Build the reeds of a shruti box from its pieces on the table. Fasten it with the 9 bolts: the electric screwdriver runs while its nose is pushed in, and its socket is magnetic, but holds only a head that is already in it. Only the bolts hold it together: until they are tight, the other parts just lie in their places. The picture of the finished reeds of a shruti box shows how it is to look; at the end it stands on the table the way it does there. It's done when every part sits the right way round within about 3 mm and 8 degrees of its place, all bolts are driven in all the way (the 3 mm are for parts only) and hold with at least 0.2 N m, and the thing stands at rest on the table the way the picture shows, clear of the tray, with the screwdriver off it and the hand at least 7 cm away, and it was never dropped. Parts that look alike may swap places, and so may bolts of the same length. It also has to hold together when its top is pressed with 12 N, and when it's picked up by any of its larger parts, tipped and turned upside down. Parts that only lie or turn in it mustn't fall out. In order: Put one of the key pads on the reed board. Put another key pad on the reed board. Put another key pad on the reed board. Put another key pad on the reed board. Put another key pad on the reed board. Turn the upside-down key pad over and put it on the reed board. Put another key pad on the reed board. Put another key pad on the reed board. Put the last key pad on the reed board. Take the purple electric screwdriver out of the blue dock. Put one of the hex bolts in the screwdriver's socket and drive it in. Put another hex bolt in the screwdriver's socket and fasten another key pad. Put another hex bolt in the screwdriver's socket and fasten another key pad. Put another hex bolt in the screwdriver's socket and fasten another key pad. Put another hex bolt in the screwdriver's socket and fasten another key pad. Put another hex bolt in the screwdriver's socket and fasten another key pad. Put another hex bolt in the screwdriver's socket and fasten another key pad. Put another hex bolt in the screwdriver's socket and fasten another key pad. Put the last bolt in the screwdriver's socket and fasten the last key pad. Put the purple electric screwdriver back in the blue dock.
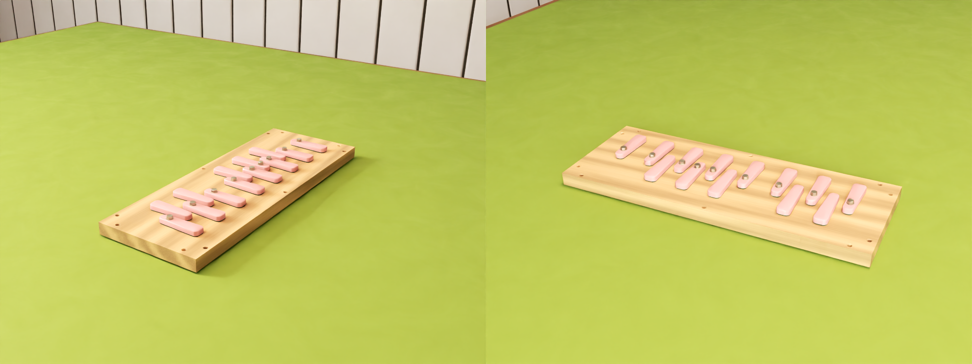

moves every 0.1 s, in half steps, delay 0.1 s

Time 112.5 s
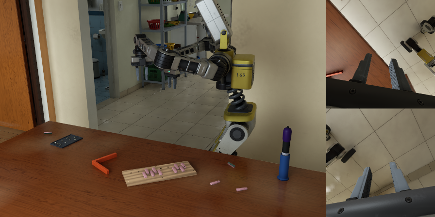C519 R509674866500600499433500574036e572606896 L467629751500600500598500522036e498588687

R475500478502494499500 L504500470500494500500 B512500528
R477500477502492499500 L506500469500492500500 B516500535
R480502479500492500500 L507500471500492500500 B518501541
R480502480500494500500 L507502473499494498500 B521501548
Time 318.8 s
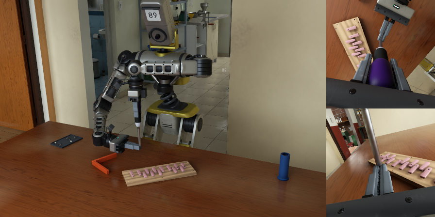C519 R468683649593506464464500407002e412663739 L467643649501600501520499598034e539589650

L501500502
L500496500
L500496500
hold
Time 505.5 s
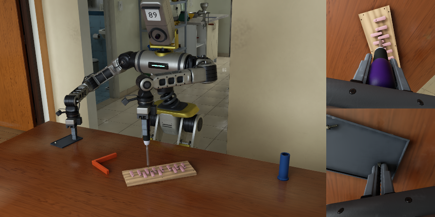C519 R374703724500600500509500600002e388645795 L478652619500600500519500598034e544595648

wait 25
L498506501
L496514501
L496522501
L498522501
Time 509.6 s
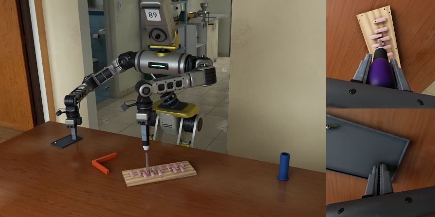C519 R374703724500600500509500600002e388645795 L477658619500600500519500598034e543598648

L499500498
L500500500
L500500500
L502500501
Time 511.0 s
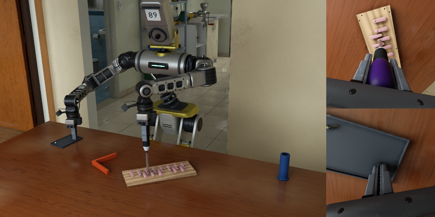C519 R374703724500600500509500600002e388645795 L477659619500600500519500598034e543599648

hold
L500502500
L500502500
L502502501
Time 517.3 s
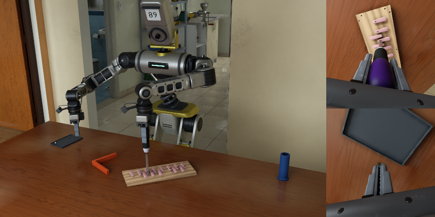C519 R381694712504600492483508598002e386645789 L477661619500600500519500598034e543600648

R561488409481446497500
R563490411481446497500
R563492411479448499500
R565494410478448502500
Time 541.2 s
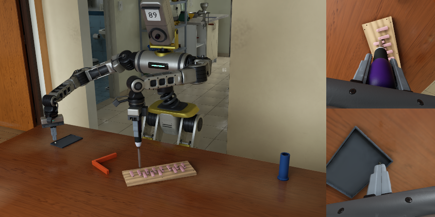C519 R349699712501600500408501462000e377632777 L469653616500600500520500598034e533596649

R501512496
R500508500
R501504502
R505502505
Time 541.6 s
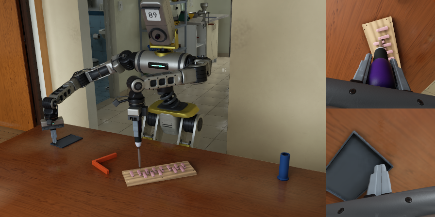C519 R349702711501600500408501462000e377633776 L469653616500600500520500598034e533596649

R510502506
R514504507
R515504508
R515502508
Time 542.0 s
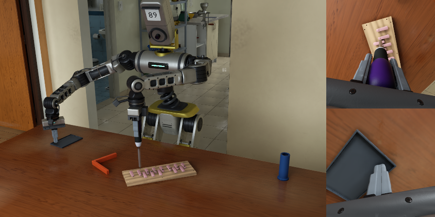C519 R351702712500600500408500462000e377633777 L469653616500600500520500598034e533596649

R512502507
R510500506
R507496504
R504490501
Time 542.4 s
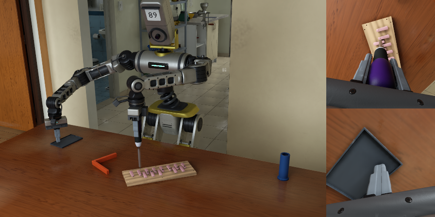C519 R354702713500600500408500462000e377632780 L469653616500600500520500598034e533596649

R502486499
R500490500
hold
hold
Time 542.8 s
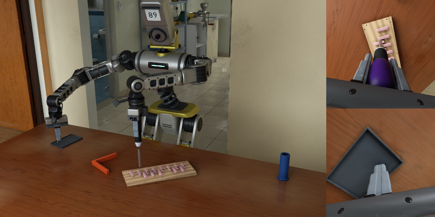C519 R354700713500600500408500462000e377631780 L469653616500600500520500598034e533596649

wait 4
R500496500
R500490500
R500478500501500502540
R502468499500502500540
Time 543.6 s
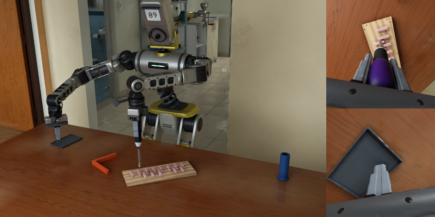C519 R354698713500600500408500462000e377631780 L469653616500600500520500598034e533596649

R505462497500512500540
R511462495500524500540
R514464492500538500540
R520468490500548500540
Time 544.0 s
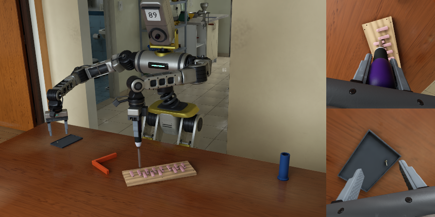C519 R356690712500600500404500473080e376628781 L469653616500600500520500598034e533596649

R522470488500552500500e501506496
R522470488500550500500
R518478491500542500500
R513484494500530500500
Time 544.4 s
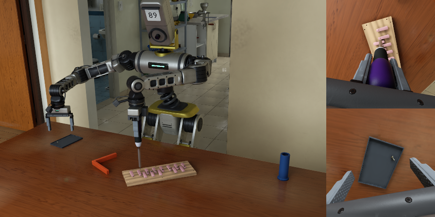C519 R360684710500600500400500510110e376628781 L469653616500600500520500598034e533597649

R507490496500518500500
hold
hold
hold
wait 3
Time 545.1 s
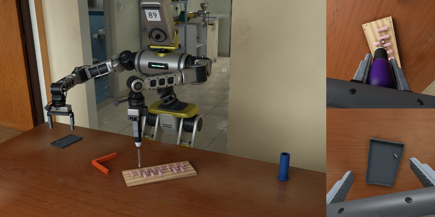C519 R362682709500600500402500521110e376628780 L469653616500600500520500598034e533596649

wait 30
R498502501500498500460
R494510502500492500460
R488522503500482500460
R481536505500468500460
R473548507500458500460
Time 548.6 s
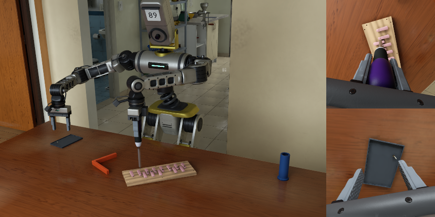C519 R360685710500600500401500514061e376629780 L469653616500600500520500598034e533596649

R469554508500452500479
R469548508500456500500
R479536506500466500500
R489522505500480500500
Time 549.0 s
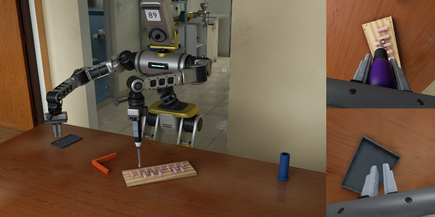C519 R354695711500600500402500482011e377631779 L469653616500600500520500598034e533596649

R494508502500490500500
hold
R500500500
hold
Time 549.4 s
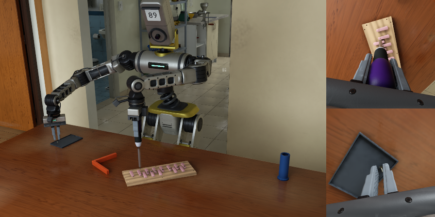C519 R353698712500600500404500472011e377632778 L469653616500600500520500598034e533596649

hold
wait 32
R500504500500504500500
R500512500500508500500
R500520500500510500500
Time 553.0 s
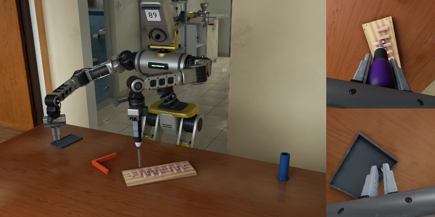C519 R353699712500600500403500474011e377632778 L469653616500600500520500598034e533596649

R500522500500510500500
R500518500
R500514500
R500508500
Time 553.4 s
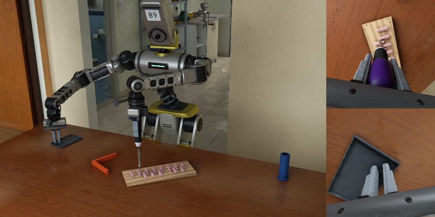C519 R353703712500600500402500479011e378634777 L469653616500600500520500598034e533596649

hold
hold
R501500502500502500497
hold
R500500500498500501497
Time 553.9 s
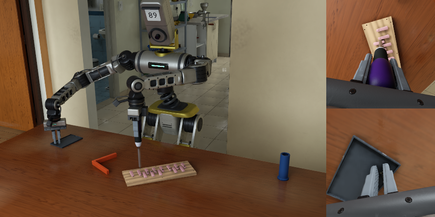C519 R353703712500600500402500480007e378634777 L469653616500600500520500598034e533596649

hold
hold
R500500500500500500508
hold
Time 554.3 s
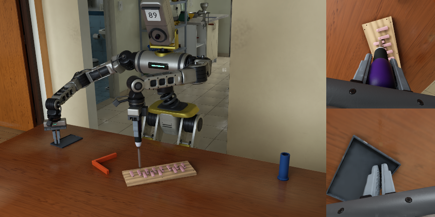C519 R353703712500600500402500480006e378634778 L469653616500600500520500598034e533596649

hold
hold
hold
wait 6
R500496500
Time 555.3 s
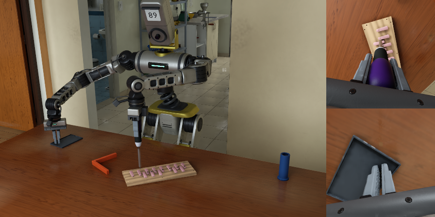C519 R353703712500600500402500480006e378634778 L469653616500600500520500598034e533596649

R500490500
R503488497
R510488491
R512496491
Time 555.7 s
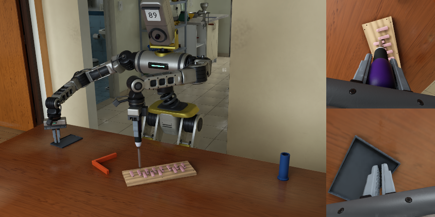C519 R353702711500600500402500480006e378634778 L469653616500600500520500598034e533596649

R509506494
R505512497
R502512499
R500508500
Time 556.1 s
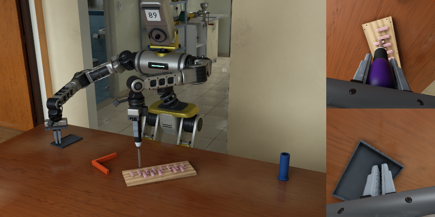C519 R355703710500600500402500480006e378634777 L469653616500600500520500598034e533596649

R500504500500500500515
R500500500500500500508
hold
hold
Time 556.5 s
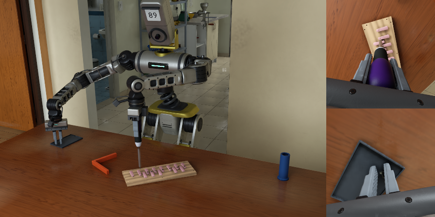C519 R355703710500600500402500480014e378635777 L469653616500600500520500598034e533596649

hold
hold
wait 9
R501494502
R499488502500500500497
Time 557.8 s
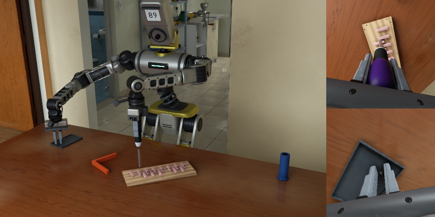C519 R355703710500600500402500480014e378635777 L469653616500600500520500598034e533596649

R498480509
R496476516500500500497
R497480519
R497488519
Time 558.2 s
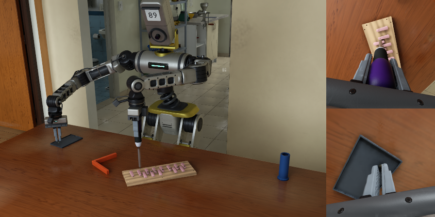C519 R354699712500600500402500480007e377633779 L469653616500600500520500598034e533596649

R499494511
hold
R500500500
hold
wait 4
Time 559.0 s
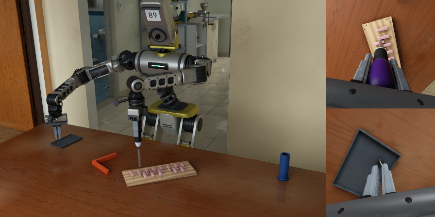C519 R354698714500600500402500480007e377631781 L469653616500600500520500598034e533596649

hold
hold
hold
hold
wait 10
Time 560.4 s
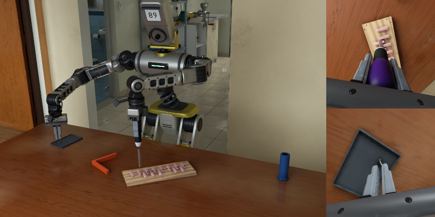C519 R354698714500600500402500480007e377631781 L469653616500600500520500598034e533596649

hold
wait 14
R500502500
R500508500
R500514500500498500500
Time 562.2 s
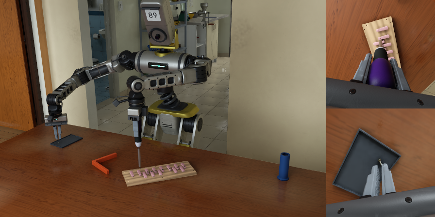C519 R354698714500600500402500480007e377631781 L469653616500600500520500598034e533596649

R501518502
R501518502
R500516500
R500512500
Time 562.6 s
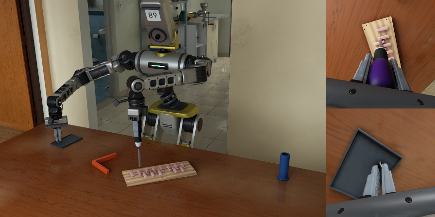C519 R354702714500600500402500479007e378632781 L469653616500600500520500598034e533596649

R500510500
hold
hold
R500500500500500500497
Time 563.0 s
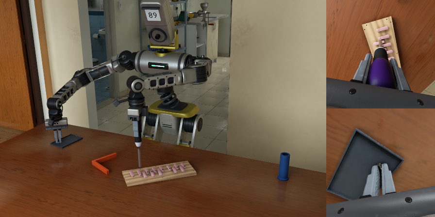C519 R354703714500600500402500479007e378633780 L469653616500600500520500598034e533596649

hold
hold
hold
hold
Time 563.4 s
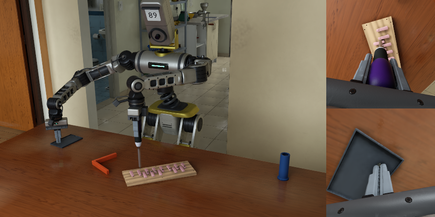C519 R354703714500600500402500479001e378633780 L469653616500600500520500598034e533596649

hold
hold
hold
hold
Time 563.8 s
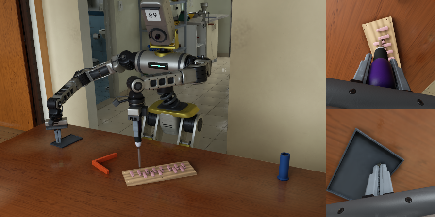C519 R354703714500600500402500479001e378633780 L469653616500600500520500598034e533596649

hold
hold
hold
hold
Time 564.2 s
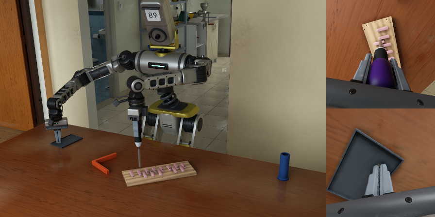C519 R354703714500600500402500479002e378633780 L469653616500600500520500598034e533596649

hold
hold
hold
hold
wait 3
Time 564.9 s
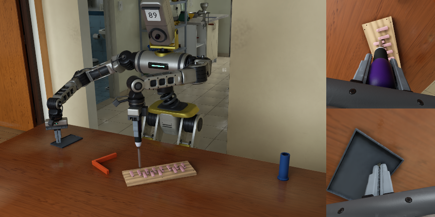C519 R354703714500600500402500479002e378633780 L469653616500600500520500598034e533596649

hold
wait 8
L498504501
L498514501
L498522501
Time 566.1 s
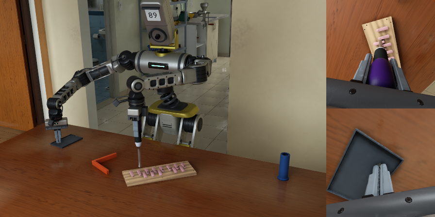C519 R354703714500600500402500479002e378633780 L469653616500600500520500598034e533597649

L499522502e498504501
L498516501
hold
L500502500
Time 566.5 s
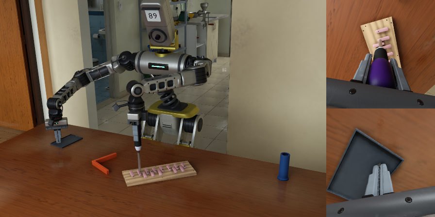C519 R354703714500600500402500479002e378633780 L469658616500600500520500598034e533598649

L502500499
L504500501
hold
L501498502
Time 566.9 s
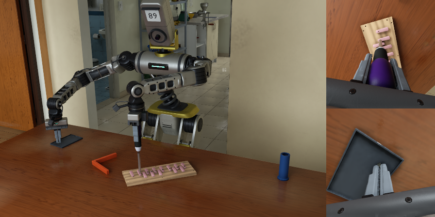C519 R354703714500600500402500479002e378633780 L469658616500600500520500598034e533598649

L497498503
hold
hold
L499500498
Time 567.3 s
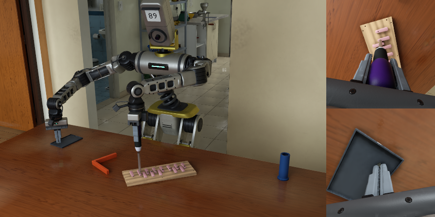C519 R354703714500600500402500479002e378633780 L469658617500600500520500598034e533598649

hold
hold
L500500500
hold
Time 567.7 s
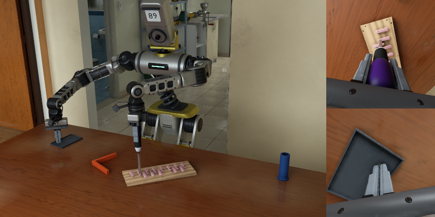C519 R354703714500600500402500479002e378633780 L469659616500600500520500598034e533599649

hold
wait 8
L500500500
L500502500
L500504500
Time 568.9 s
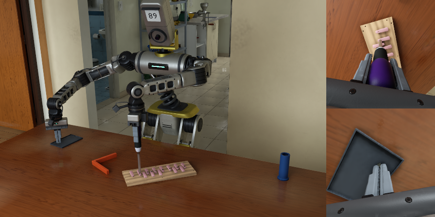C519 R354703714500600500402500479002e378633780 L469659616500600500520500598034e533599649

hold
L502500501
L503500503
hold
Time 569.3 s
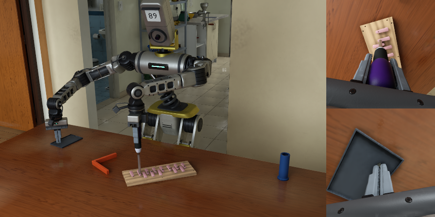C519 R354703714500600500402500479002e378633780 L469660617500600500520500598034e533599649

L499500502
hold
hold
L498500501
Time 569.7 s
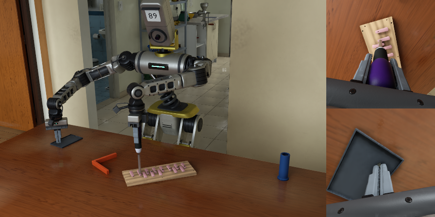C519 R354703714500600500402500479002e378633780 L469660617500600500519500598034e533599649

L498500499
hold
L500500500
hold
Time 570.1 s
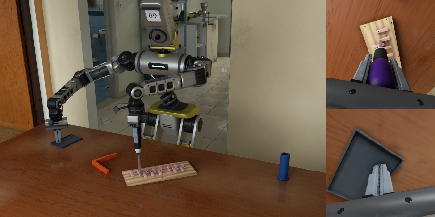C519 R354703714500600500402500479002e378633780 L469660617501600500520500598034e532599649

L502500499
hold
hold
hold
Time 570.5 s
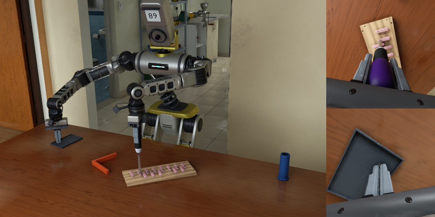C519 R354703714500600500402500479002e378633780 L469660617500600500520500598034e533599649

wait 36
R500498500
R500490500
R501480498500498500500
R507468494
R521464484499496496500
